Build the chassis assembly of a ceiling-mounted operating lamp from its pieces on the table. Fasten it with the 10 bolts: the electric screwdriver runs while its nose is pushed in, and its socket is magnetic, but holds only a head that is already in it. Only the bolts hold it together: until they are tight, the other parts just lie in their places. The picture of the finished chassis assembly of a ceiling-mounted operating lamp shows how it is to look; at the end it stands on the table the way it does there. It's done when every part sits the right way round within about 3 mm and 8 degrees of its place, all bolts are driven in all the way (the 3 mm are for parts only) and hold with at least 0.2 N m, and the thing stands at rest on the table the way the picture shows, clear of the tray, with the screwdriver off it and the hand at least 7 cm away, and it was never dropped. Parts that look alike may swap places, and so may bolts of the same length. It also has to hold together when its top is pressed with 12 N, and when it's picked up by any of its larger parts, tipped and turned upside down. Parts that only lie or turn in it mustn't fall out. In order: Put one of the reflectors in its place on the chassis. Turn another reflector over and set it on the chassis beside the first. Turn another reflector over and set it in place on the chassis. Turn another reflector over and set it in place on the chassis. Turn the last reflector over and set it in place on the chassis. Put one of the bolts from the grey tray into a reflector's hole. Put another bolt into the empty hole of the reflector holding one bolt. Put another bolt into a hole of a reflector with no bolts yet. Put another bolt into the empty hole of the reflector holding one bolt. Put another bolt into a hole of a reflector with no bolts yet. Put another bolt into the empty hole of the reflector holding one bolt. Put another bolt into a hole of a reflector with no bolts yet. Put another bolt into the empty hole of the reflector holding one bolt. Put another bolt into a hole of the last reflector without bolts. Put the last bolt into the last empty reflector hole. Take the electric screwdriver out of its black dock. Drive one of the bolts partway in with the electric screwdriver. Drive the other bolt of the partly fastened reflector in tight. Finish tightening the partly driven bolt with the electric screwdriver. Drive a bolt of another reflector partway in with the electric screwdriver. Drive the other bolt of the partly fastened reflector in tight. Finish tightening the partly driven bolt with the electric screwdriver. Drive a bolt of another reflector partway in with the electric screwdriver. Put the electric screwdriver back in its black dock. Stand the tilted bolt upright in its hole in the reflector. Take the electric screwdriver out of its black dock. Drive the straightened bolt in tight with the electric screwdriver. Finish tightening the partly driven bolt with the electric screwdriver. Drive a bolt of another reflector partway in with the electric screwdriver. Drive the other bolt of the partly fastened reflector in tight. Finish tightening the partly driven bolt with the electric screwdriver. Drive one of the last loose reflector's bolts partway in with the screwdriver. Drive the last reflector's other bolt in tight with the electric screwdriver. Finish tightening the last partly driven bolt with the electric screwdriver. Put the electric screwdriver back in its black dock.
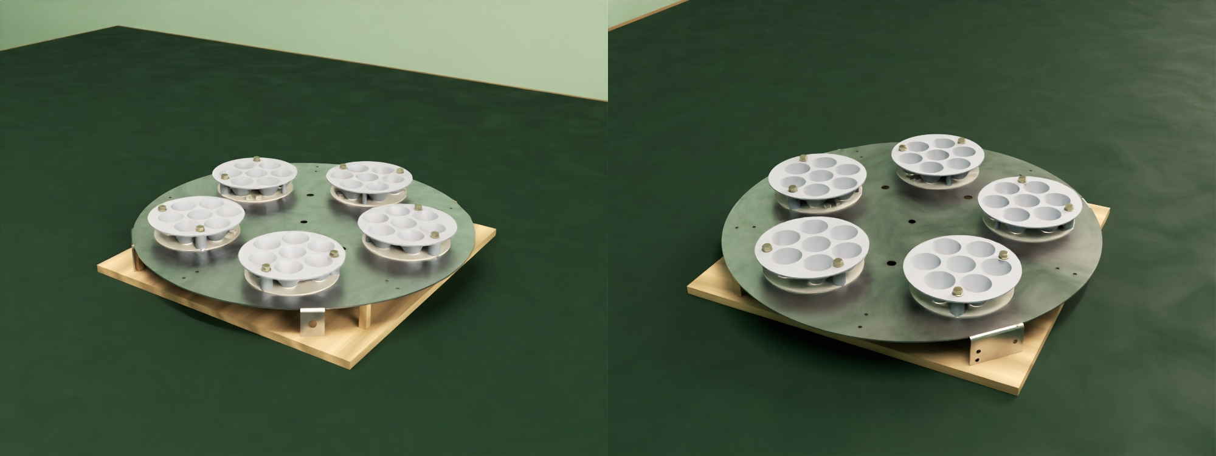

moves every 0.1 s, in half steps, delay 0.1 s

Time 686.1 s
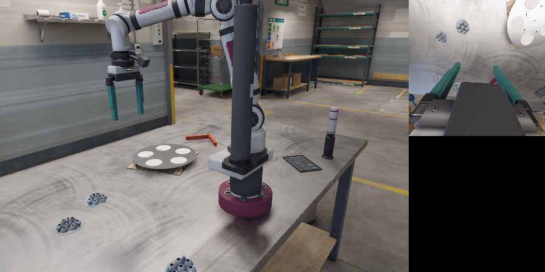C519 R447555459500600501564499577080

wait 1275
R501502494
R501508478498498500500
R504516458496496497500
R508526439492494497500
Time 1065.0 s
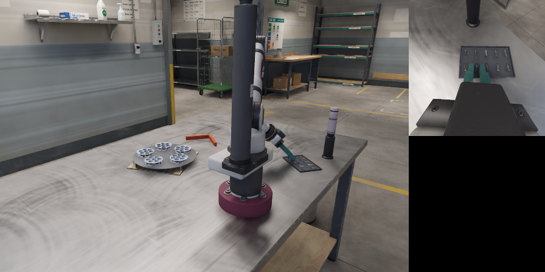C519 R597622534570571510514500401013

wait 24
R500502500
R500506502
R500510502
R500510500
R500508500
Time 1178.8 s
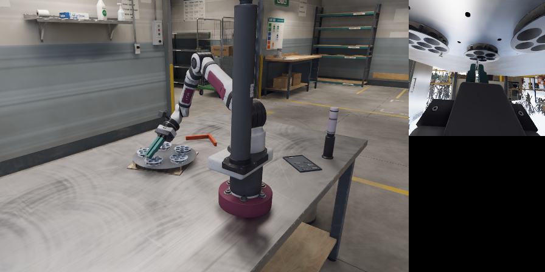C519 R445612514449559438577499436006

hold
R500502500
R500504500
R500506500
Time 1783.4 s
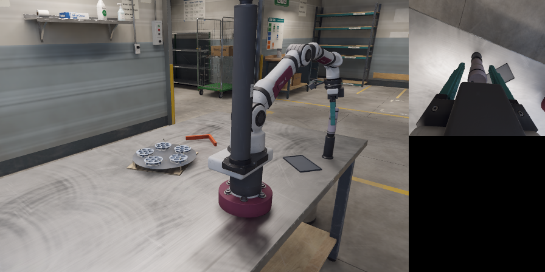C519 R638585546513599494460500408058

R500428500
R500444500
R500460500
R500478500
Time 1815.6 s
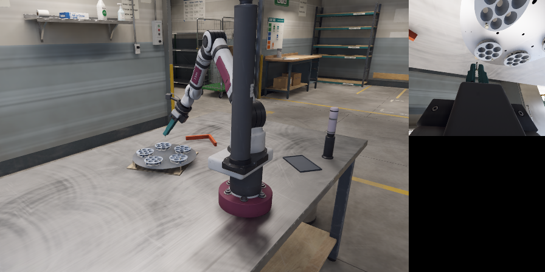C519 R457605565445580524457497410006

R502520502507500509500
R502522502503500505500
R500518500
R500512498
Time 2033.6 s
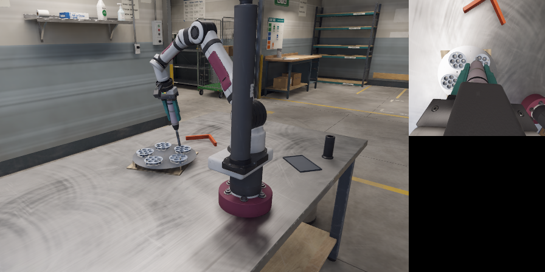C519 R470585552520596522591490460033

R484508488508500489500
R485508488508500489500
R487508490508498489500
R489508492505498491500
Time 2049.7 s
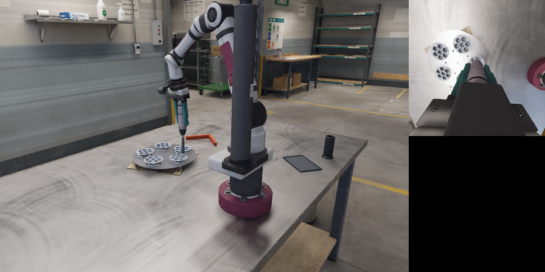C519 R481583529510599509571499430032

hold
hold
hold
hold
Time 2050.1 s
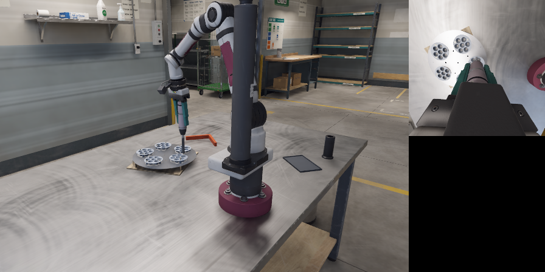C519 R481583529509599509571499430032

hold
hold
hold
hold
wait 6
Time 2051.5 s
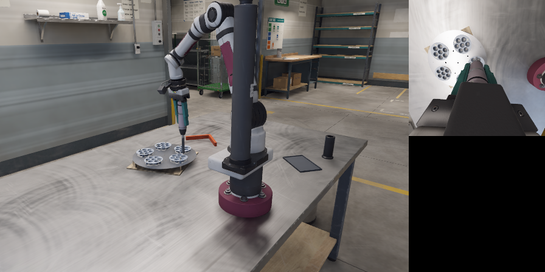C519 R481583529509599509571499430032

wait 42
R500500500
R500502500
R500502500
hold
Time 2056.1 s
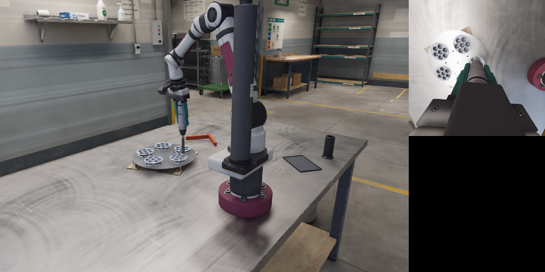C519 R481583529510599509571499430032

hold
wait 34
R500504500
R500506500
R500508500
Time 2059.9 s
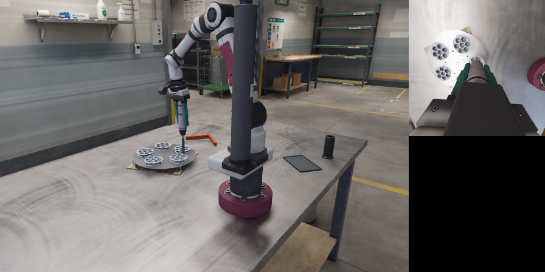C519 R481584529510599508571499430032

R500508500
R500508500
hold
hold
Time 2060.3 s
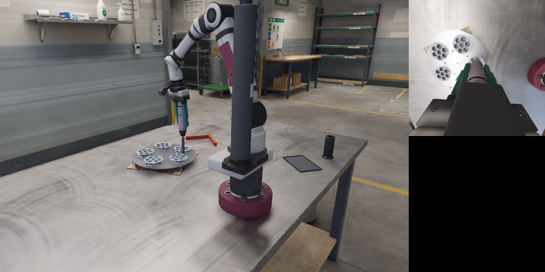C519 R481584529510599508571499430032

R500506500
hold
R500508500
hold
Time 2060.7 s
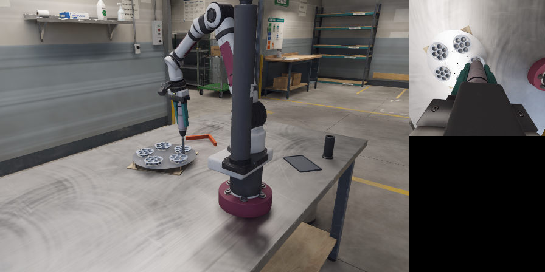C519 R481584529510599508571499430032

hold
hold
hold
hold
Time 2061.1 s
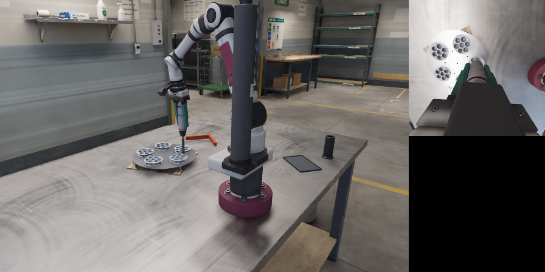C519 R481584529510599508571499430032

hold
hold
hold
hold
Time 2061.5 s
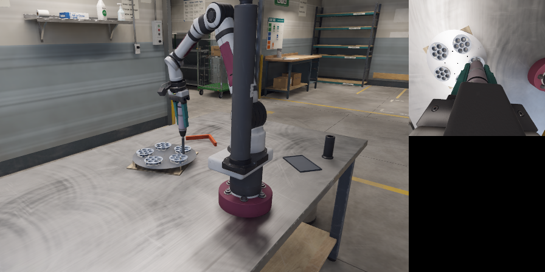C519 R481585529510599508571499430032

hold
hold
hold
hold
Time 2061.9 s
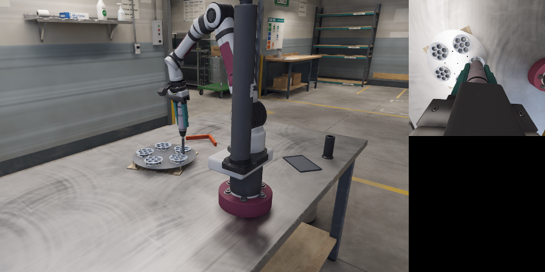C519 R481585529510599508571499430032

hold
hold
hold
hold
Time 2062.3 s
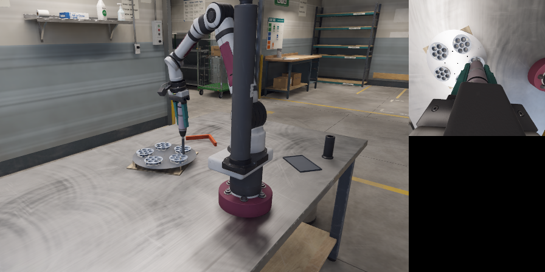C519 R481585529510599508571499430032

hold
hold
hold
hold
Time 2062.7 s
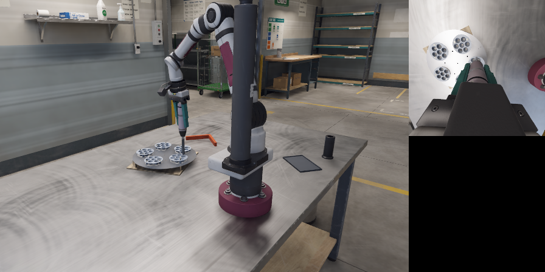C519 R481585529510599508571499430032

hold
hold
hold
hold
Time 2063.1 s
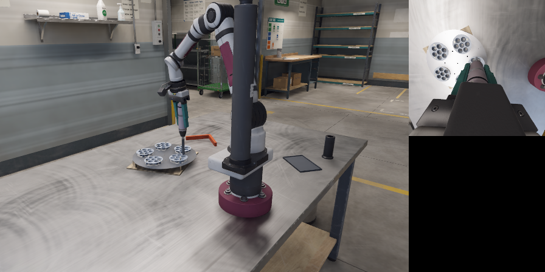C519 R481585529510599508571499430032

hold
hold
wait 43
R497502495504500499500
R493502491507500495500
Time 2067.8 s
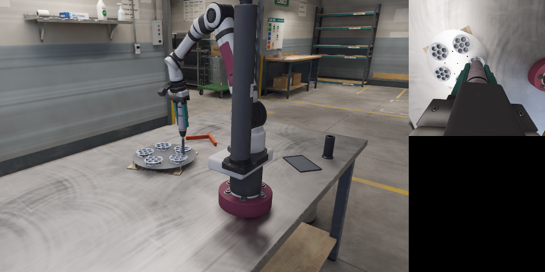C519 R481585529510599508571499430032

R490502486509500493500
R488504484511500491500
R488504484511500491500
R488506484511500491500
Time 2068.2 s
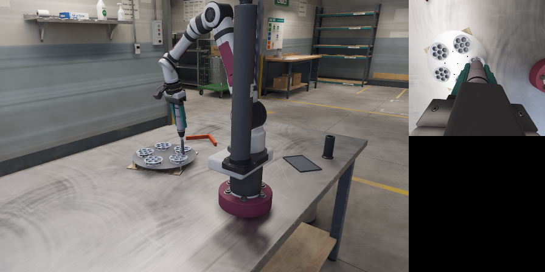C519 R479585527516597516571500429032

R488506486509500491500
R488506486509500491500
R488506484511500491500
R488506484511500491500
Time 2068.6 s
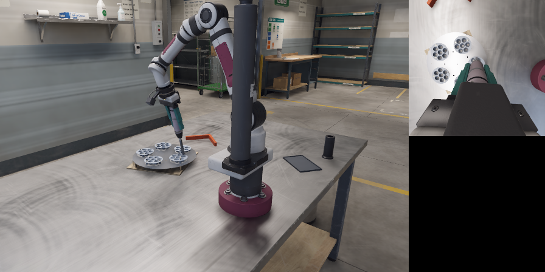C519 R476585524523594525571501429032

R488508486509500491500
R490508486509500493500
R491508489507500495500
R495506493505500497500
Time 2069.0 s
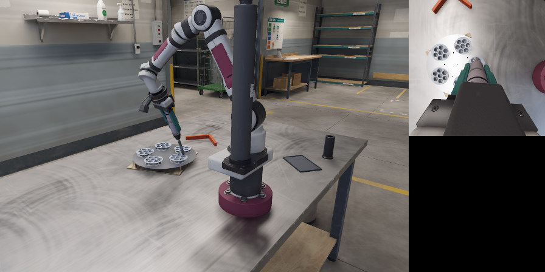C519 R474586521531589534571503430032

R496502497502500498500
R500496500
R500490500
R500484500
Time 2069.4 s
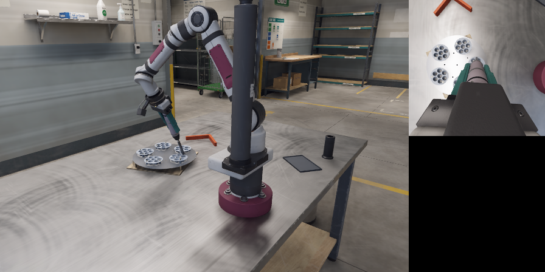C519 R473586520533587537571503430032

R502484500498500502500
R504486503495500503500
R506484499491500507500
R509484495486500510500
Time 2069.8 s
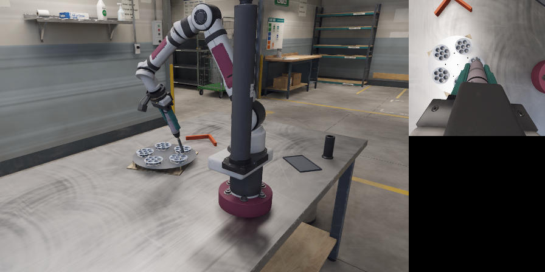C519 R474583520531588535571503430032

R513486494482500516500
R517490492477500519500
R517494492477500519500
R517496492477500519500
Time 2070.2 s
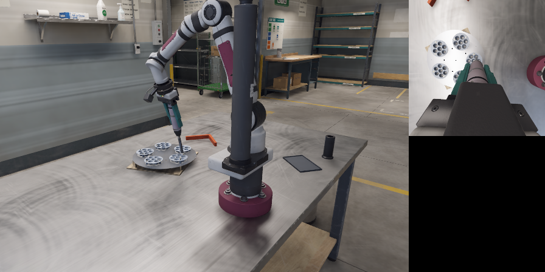C519 R476581519520595522571501430032

R513496494482500514500
R508498497489500509500
R504498499
hold
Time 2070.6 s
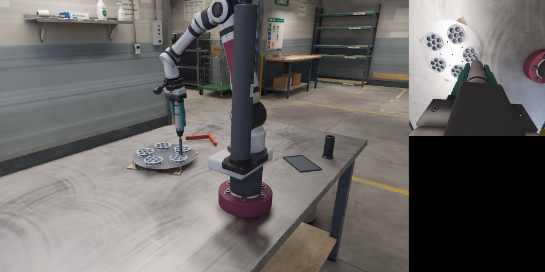C519 R479580518510599509571499430032

R500498500500500500500
hold
hold
hold
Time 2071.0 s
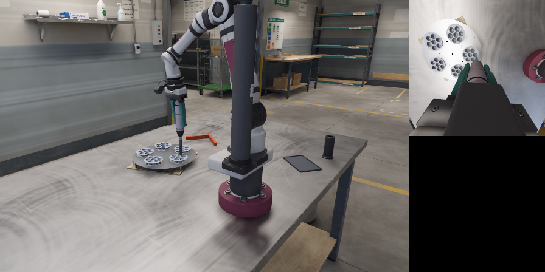C519 R479580518509599509571500429032

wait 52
R500500498
R497502495
R495504493
R497506495
R498506498
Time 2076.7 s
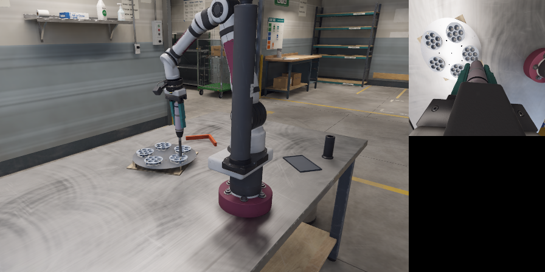C519 R479581517509599509571499430032

R500506500
R500504500
R500502500
hold
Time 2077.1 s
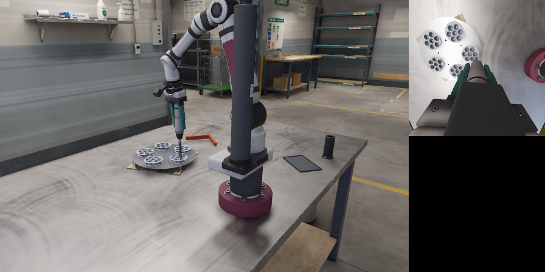C519 R479583517509599509571499429032

hold
hold
hold
hold
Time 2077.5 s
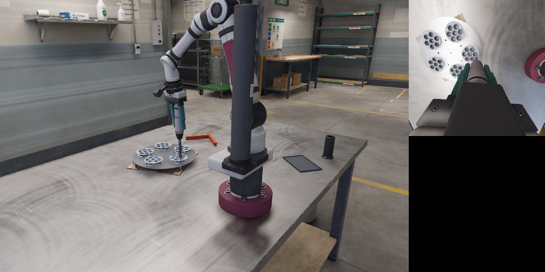C519 R479583517509599509571500429032

hold
hold
hold
hold
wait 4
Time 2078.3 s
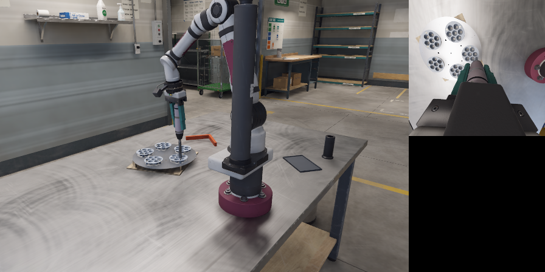C519 R479583517509599509571500429032

hold
hold
hold
hold
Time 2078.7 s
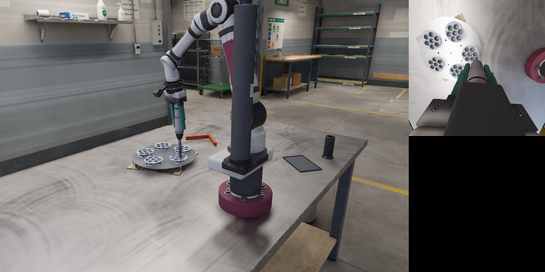C519 R479583517509599509571500429032

hold
hold
hold
hold
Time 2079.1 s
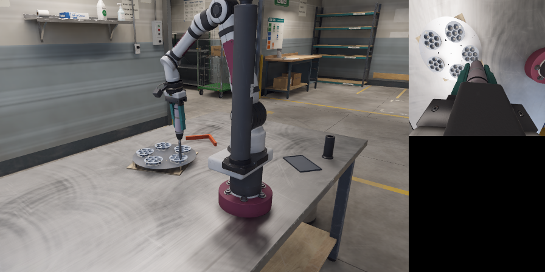C519 R479583517509599509571500429032

hold
hold
hold
hold
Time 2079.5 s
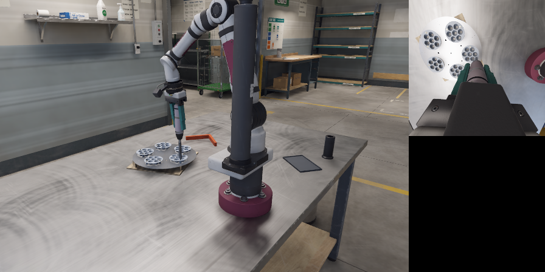C519 R479583517509599509571500429032

hold
hold
hold
hold
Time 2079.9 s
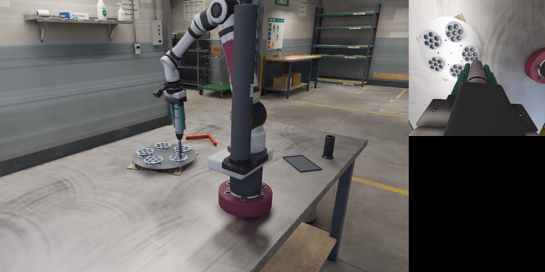C519 R479583517509599509571500429032

hold
hold
hold
hold
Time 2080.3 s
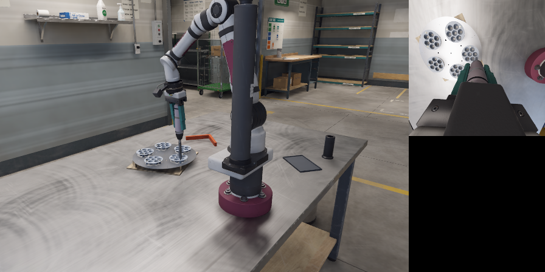C519 R479583517509599509571500429032

R498496500
hold
R498498500
hold
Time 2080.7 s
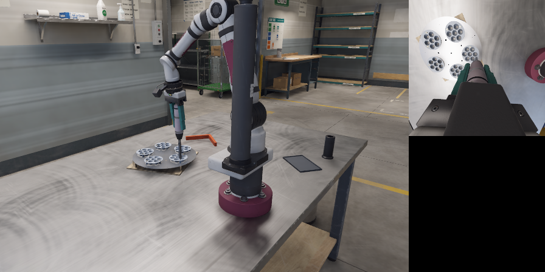C519 R478583517509599509571500429032

R500502500
hold
hold
hold
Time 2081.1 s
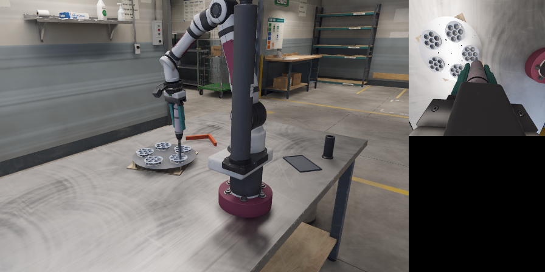C519 R478583517509599509571499429032

hold
hold
hold
hold
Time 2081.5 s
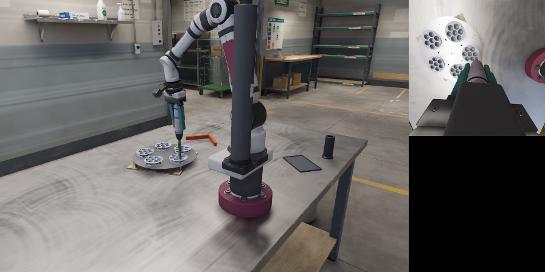C519 R478583517509599509571499429032

hold
hold
hold
hold
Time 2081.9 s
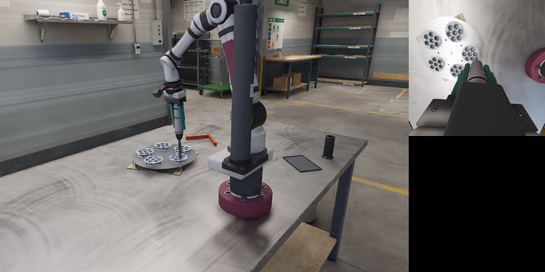C519 R478583517509599509571500429032

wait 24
R500504500
R500508500
R500510500
R500508500
hold
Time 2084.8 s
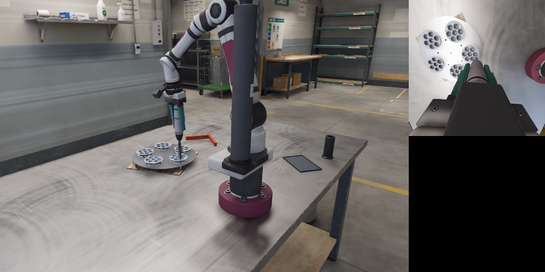C519 R478584517509599509571499430032

R500506500
hold
R500506500
hold
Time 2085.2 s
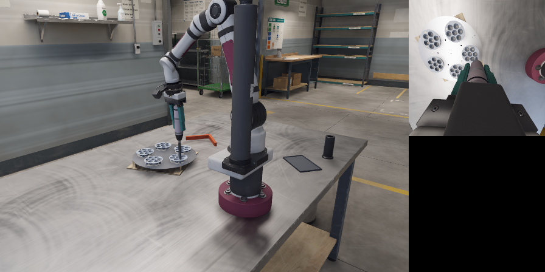C519 R478584517509599509571499430032

hold
R500506500
hold
hold
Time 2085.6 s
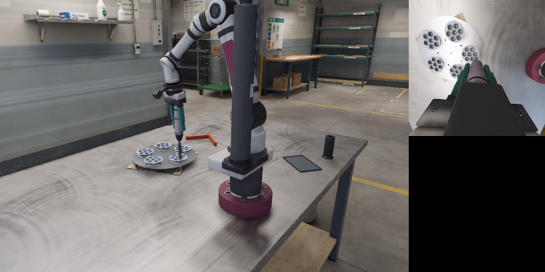C519 R478584517510599509571499430032

R500506500
hold
hold
R500506500
